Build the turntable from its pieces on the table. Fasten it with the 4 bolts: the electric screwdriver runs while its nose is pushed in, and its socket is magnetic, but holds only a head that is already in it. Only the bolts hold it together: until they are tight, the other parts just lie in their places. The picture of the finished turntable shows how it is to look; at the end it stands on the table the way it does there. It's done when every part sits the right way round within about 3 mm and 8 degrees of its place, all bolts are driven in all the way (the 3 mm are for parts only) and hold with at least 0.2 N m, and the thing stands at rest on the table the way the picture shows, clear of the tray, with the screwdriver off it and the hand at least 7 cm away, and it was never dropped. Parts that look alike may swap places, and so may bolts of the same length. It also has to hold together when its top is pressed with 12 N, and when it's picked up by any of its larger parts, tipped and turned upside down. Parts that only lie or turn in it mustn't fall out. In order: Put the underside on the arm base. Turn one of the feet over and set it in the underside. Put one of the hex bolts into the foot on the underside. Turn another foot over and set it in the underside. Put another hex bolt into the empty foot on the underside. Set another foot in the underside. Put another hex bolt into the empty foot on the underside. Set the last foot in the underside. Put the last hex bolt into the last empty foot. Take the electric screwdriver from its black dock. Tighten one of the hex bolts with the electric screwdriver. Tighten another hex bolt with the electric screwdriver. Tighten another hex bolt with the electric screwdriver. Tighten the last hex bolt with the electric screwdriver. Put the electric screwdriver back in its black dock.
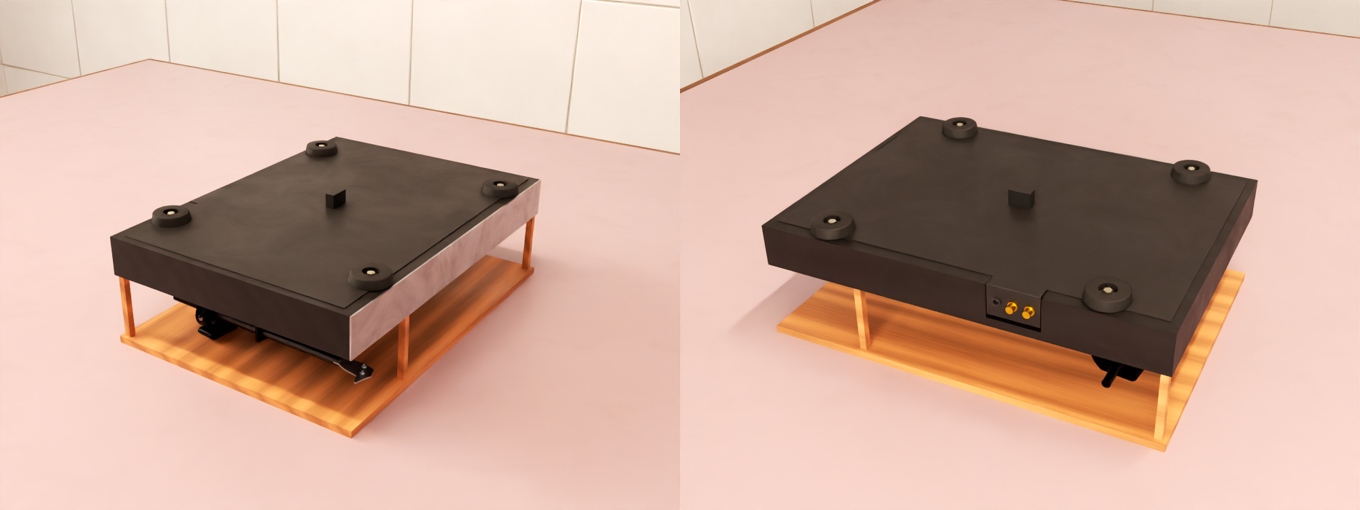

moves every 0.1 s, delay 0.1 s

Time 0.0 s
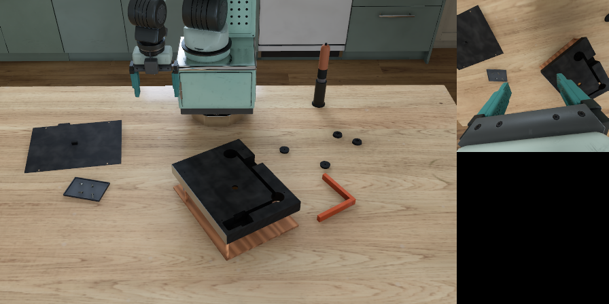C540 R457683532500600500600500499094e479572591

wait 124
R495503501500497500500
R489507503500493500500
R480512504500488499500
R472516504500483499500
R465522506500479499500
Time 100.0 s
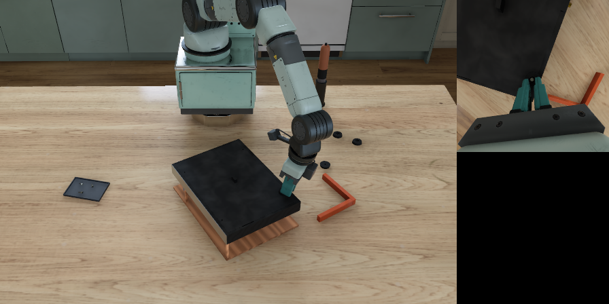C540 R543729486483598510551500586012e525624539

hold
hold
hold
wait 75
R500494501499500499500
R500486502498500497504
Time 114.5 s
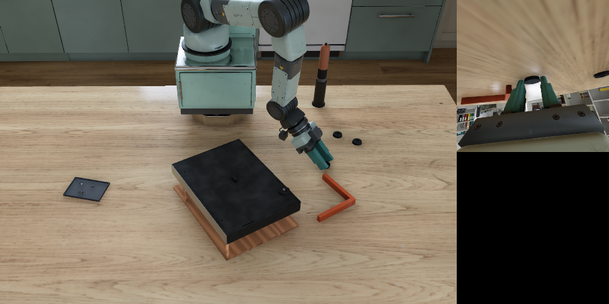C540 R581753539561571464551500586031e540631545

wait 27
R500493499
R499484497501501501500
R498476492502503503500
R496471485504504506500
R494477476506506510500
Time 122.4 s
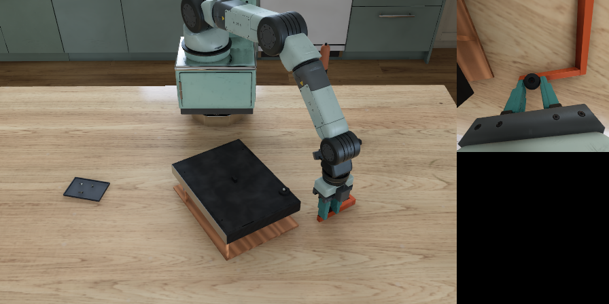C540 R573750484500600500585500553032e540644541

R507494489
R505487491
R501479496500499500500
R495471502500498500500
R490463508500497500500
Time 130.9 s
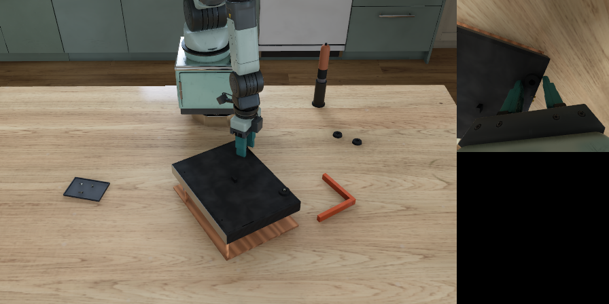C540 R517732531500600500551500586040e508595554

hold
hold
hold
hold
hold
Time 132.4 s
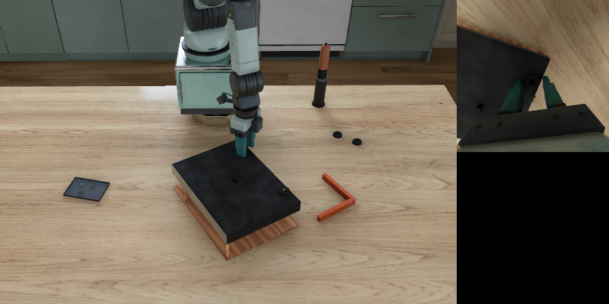C540 R517732531500600500551500586040e508595554

hold
hold
hold
hold
hold
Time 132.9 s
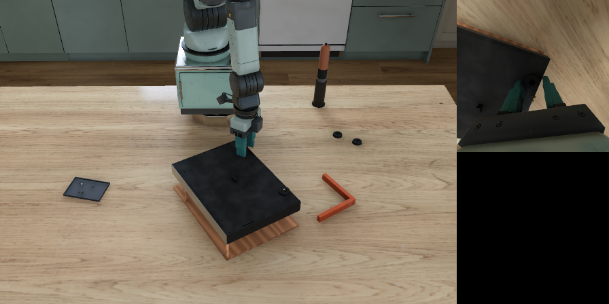C540 R517732531500600500551500586040e508595554

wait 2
R499495500
R498486499500501500500
R495479498500504500500
R489475497500509500500
R481479492500514500500
R475488485500518500500
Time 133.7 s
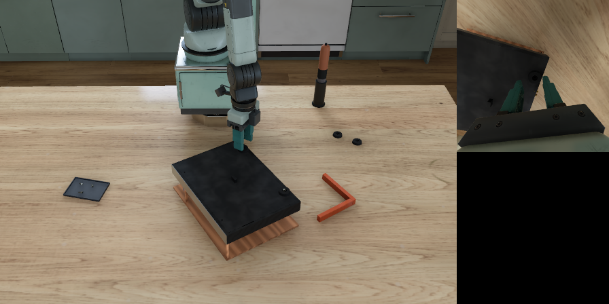C540 R514724530500600500556500583040e504589559

R469496478500523500500
R463498473500527500500
R459500470500530500500
R457502469500531500500
R457502470500530500500
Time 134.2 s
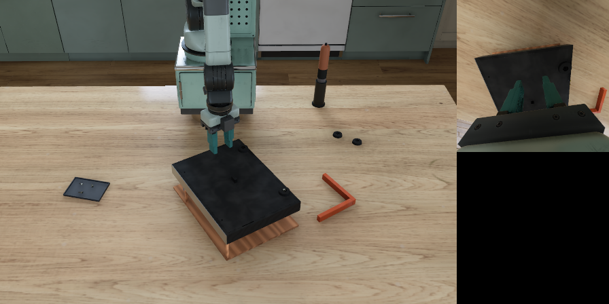C540 R497720518500600500586500550040e495590557

R456500469500531500500
R457498471500532500503
R457498476500533500500
R455498482500534501494
R454500489500534501500
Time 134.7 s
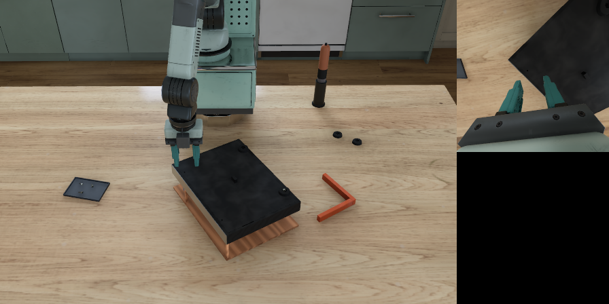C540 R474720503501600500600499494043e487596549

R453501494499533500492
R452501497499534500500
R452501502500534500496
R452501507500534500500
R452501515500534500495
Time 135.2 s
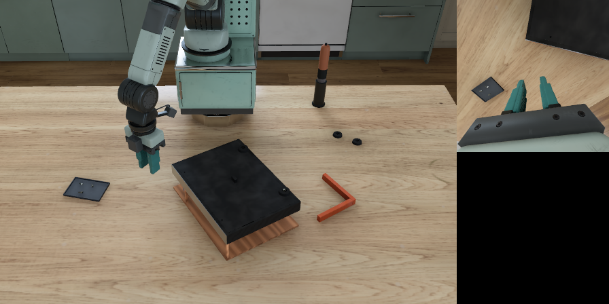C540 R449720500500600500577500436030e479601545

R453500521500534501500
R454500525500534501495
R455501526500534500500e484505500
R456504525500533501496
R457509522500532504500
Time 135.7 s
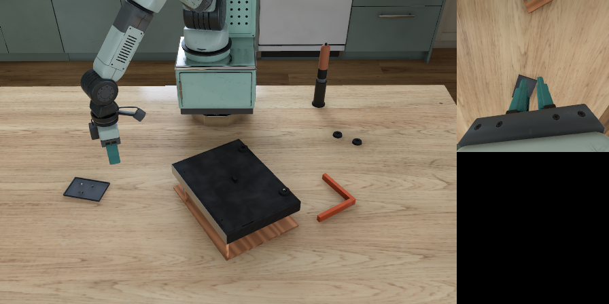C540 R424721510500600500523500403020e469603545

R460514519500530507500
R468518514501525509500
R473521510502521510497
R476523507503518511500
R479525505504515512500
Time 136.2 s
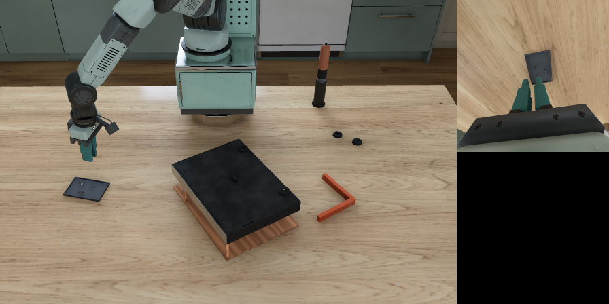C540 R404729519489599503473500404013e465613540

R482528504505513512500
R485528502506512512500
R486528501506511512500
R489524500505508510503
R492519500504505507500
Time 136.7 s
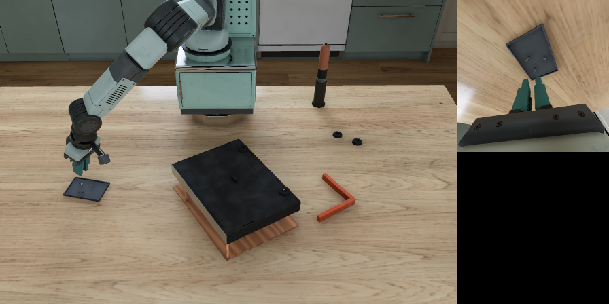C540 R395743521470594518450500414013e472634528

R495510500503503504500
R498504500501501502496
R500501500
hold
hold
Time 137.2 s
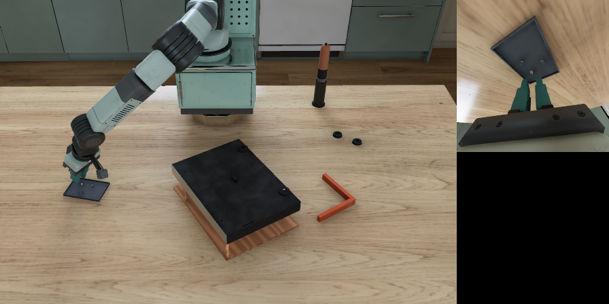C540 R392748521465591523445500416012e475644525

hold
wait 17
R500500500502500502500
R500501499505500507500
R501502499508500511500
R501502499509500513500
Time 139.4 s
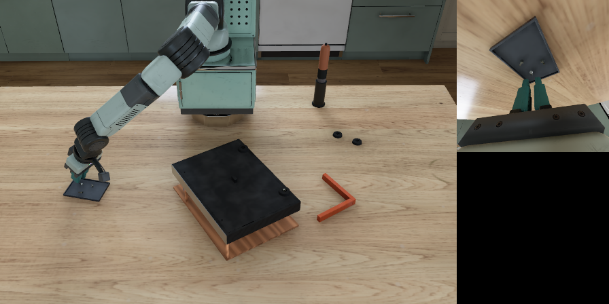C540 R393749521459587527445500416012e478647524

R500501499509499514500
R500501499509499514500
R501501499509499514500
R501502499508500513500
R501503499507500512500
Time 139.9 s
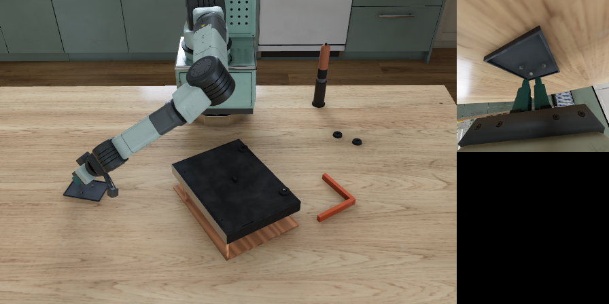C540 R393749521439569539446500416012e494667523

R500504499506500509500
R500505500504499506500
R500505501503500504500
R500504500502500503500
R500503500
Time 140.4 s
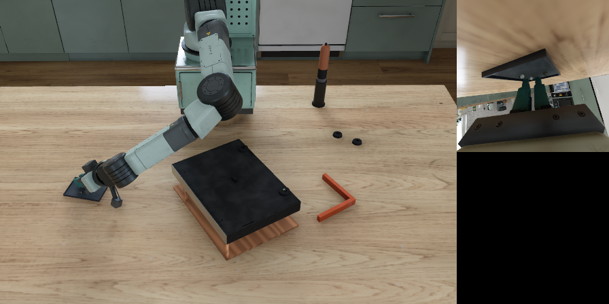C540 R393752521431557545446500416012e499681526

hold
R500501500
hold
R500500500
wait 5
R500500500500500500488
hold
hold
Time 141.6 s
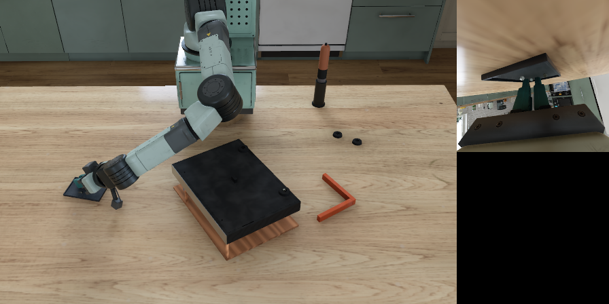C540 R393752521431556545446500416007e500682526

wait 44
R500499500
R502493500
R504484499
R509473499499498499500
R515463501498497497500
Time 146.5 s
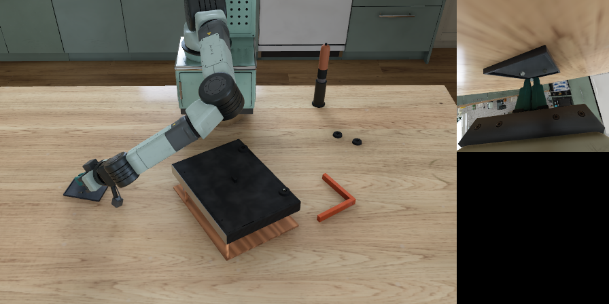C540 R394749520430556545446500416006e501680526

R520457502498497496500
R523456502498497495500
R530460502497495494500
R538466503496494492500
R544478504496493491500
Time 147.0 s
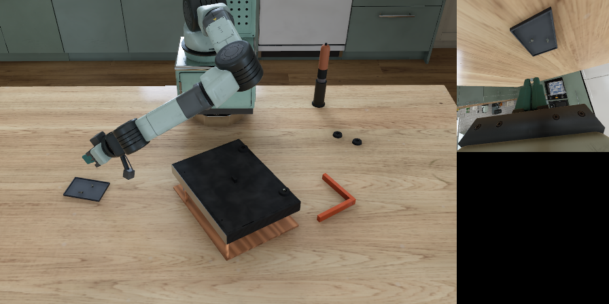C540 R405727521432564536453500412006e514655527

R549487503495492490500
R554494504495491489500
R553498505496491488500
R554501506496490487500
R554502506497491487500
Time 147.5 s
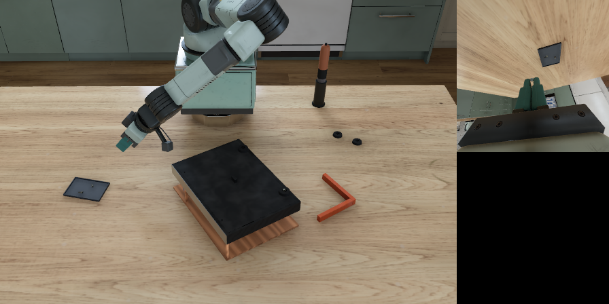C540 R431720523441578520467500406006e528628539

R552502506497491488500
R553501505497491488500
R553501505498491487500
R554501505499491487500
R554500505499491487500
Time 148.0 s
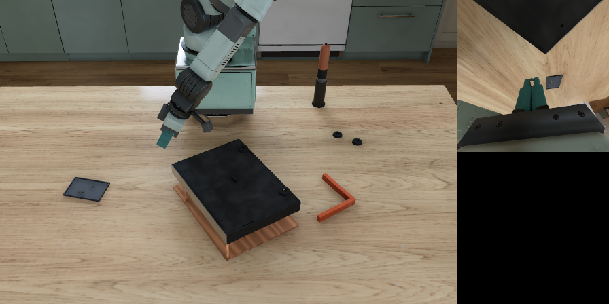C540 R460721527458591507484500401006e530608553

R552499505499491487500
R553499505499491487500
R555498506500491487500
R554498505500491487500
R553498505501491488500
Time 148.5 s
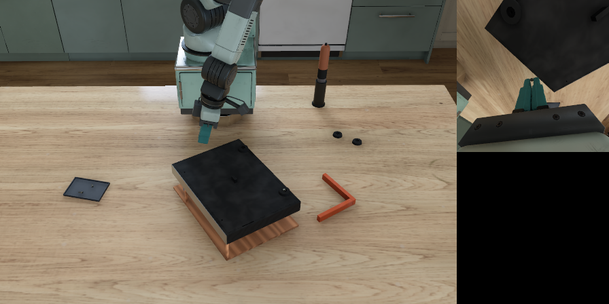C540 R489721530480598500501500400006e527594565

R547499505501492489500e495491509
R539501504501493490500
R527505501501495492500
R518507500501497495500
R508506500
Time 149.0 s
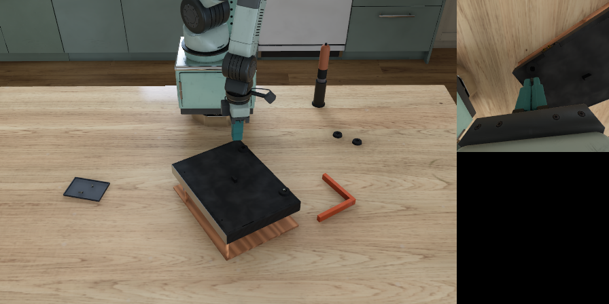C540 R512721532498600500515500401006e524590568

hold
R500500499
hold
hold
hold
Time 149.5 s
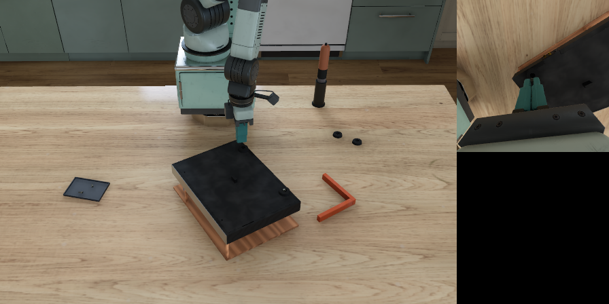C540 R514722532500600500516500401006e524591567

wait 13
R500501500500500499500
R499505499500500495500
R499508499501500491500
R499509499502500489500
R499509499502500489500
R499508499501499490500
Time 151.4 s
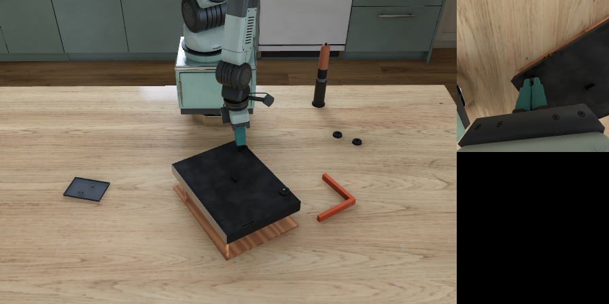C540 R513725531510599502516500401006e514591560

R499506499501500493500
hold
R500501500500500499500
hold
R500500500
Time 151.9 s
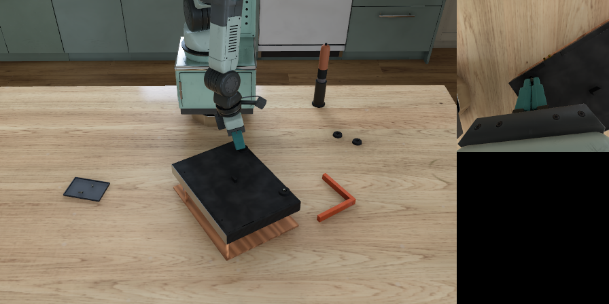C540 R513728531521598503516500401006e505593555

hold
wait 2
R500501501501500499500
R500502501
hold
R501501500
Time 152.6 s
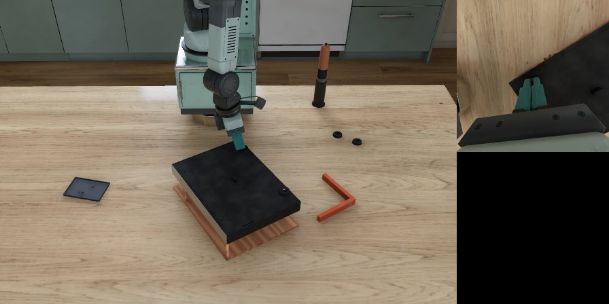C540 R513728531522598504516501401006e504594554

R500501500
R500501500
R500501500
R500501500
R500501500
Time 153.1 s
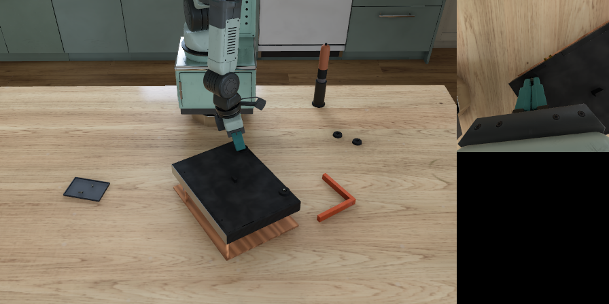C540 R513729531522598504516500401006e504594554

R500500500
hold
hold
hold
hold
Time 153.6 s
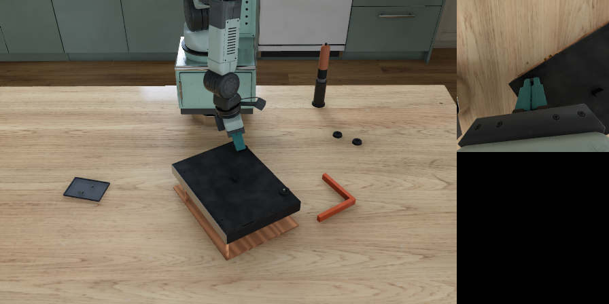C540 R513729531522598504516500401006e504594554

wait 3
R499501500
R499501499
hold
R501501499
hold
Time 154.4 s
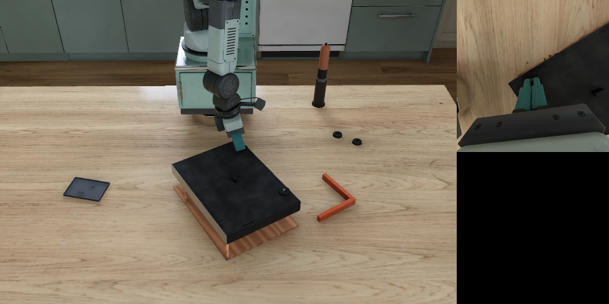C540 R513729531522597504516501401006e504594553

R502500500
R501500501
R500500502
hold
R499500500
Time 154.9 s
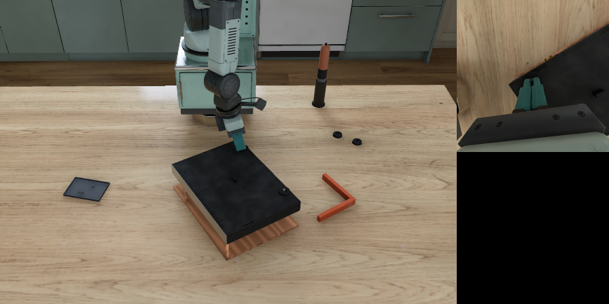C540 R513729532522598504516501401006e504594553

R498500500
R498500499
hold
R500500499
R501500499
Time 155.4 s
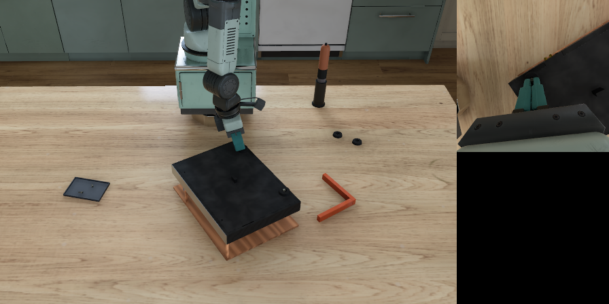C540 R513729531522598504516500401006e504594553

R501500500
hold
hold
hold
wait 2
Re487499498
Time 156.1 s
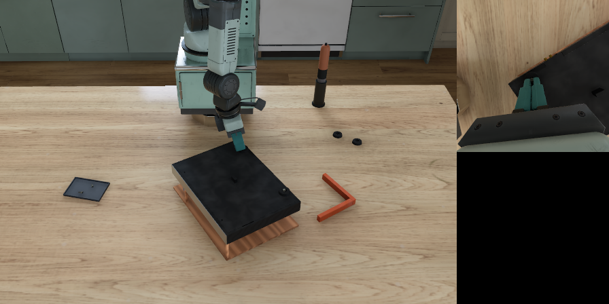C540 R513729531522598504516500401006e504594553

hold
hold
hold
R500501500
R500502500
hold
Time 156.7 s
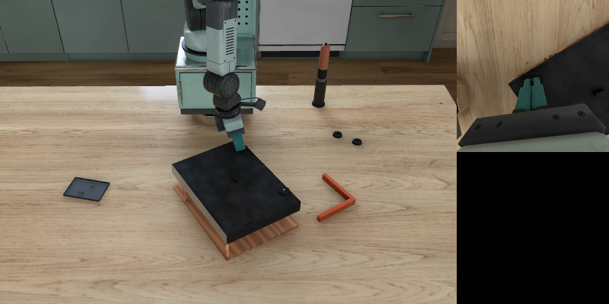C540 R513729531522598504516500401006e501594553

R500500500
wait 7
R500500501
hold
R500500500500500500515
R500500500500500500506
hold
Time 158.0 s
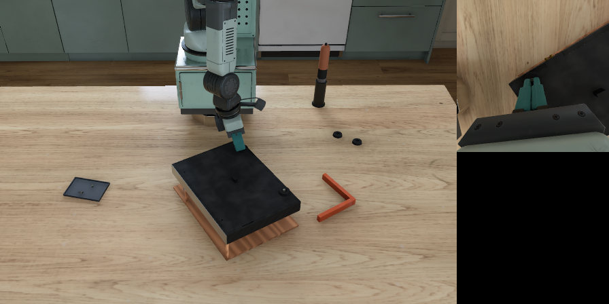C540 R513730531522598504516500401006e501594553

hold
hold
hold
hold
hold
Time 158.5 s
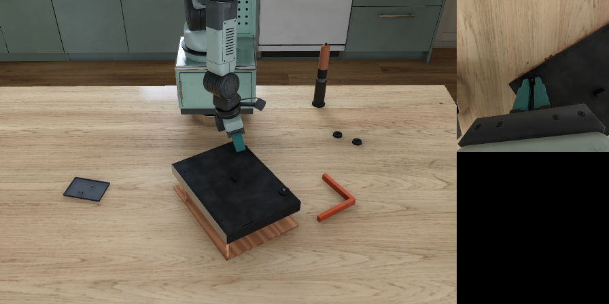C540 R513730532522598504516500401012e501594553

hold
hold
hold
Re495500499
hold
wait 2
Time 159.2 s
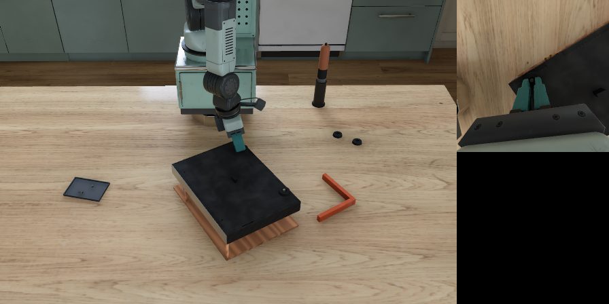C540 R513730531522598504516500401012e499594552

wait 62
R500497500
R501488501500499500500
R504483502500497500504
R508487504500493501500
R514493508500488501500
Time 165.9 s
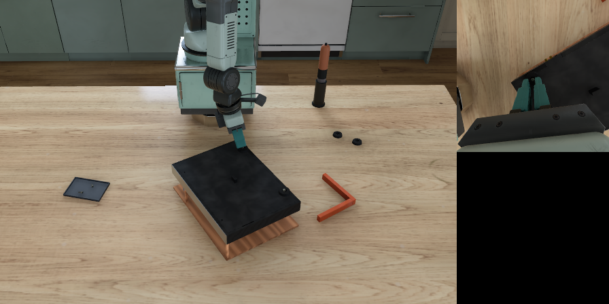C540 R514725532522598504518500402012e501591556

R521498511500481502500
R527502515499475502504
R534504518498471502500
R539505521498468502504
R540505522498466503500
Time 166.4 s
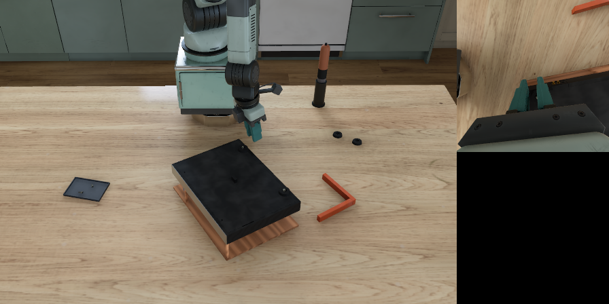C540 R526724539516598510553500415020e512590561

R539505523498466502504
R540505522498467502500
R542504521497466501504
R541503521497466501500
R540503522497466500504
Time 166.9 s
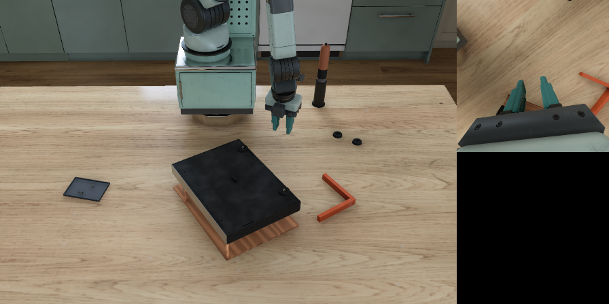C540 R548727551504599512593500463032e530593569

R539503522497467500500
R540503522497466500503
R540503523497467500500
R540505524497467499504
R540508523498467498500
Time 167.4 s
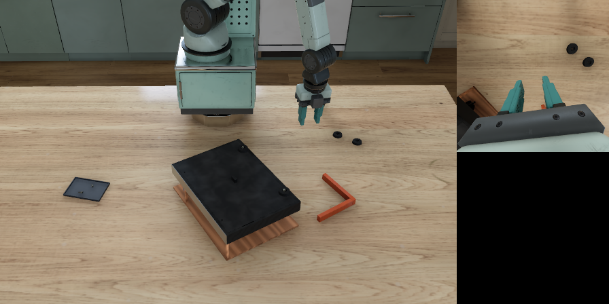C540 R569729563498600507597501525039e544596581

R537512520498469498500
R532515516498473498500
R526519512498477498503
R522524510499481499500
R519528510499484499500
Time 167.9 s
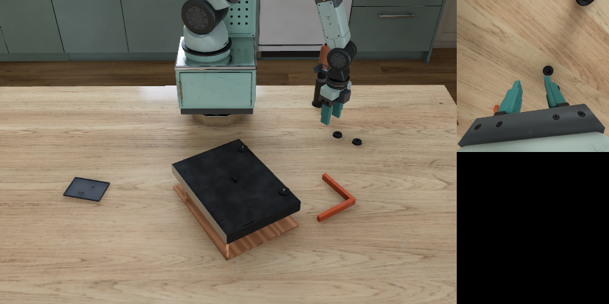C540 R587736572498600501570500571046e554604587

R515529509499487499500
R512526508499490499500
R509520506500493499500
R505513503500496499500
R502506501
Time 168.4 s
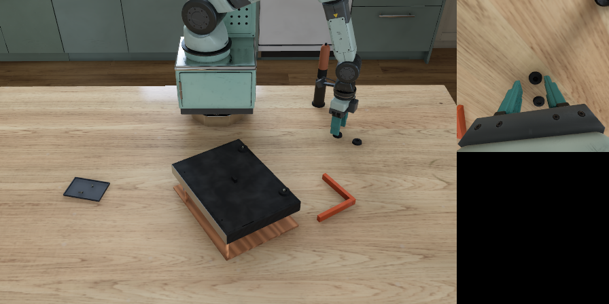C540 R595749577499600500552500585046e563616587

hold
hold
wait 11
R500501500
R501503500
R501505500
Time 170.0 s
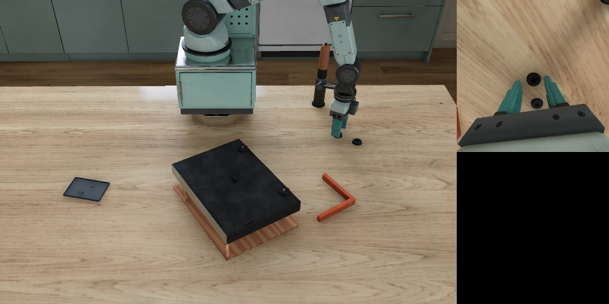C540 R596751577500600500551500586046e564618587

R501506501
R501506501
R501505500
R501505500
R501505500
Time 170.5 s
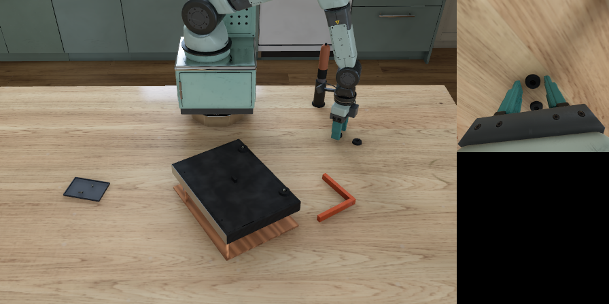C540 R596754577500600500551500586046e565620587

R500504500
hold
R500502500
R500502500
hold
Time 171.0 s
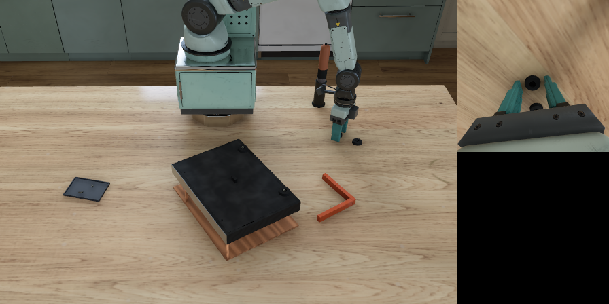C540 R596755578500600500551500586046e566622587

R500500500500500500482
hold
hold
hold
hold
hold
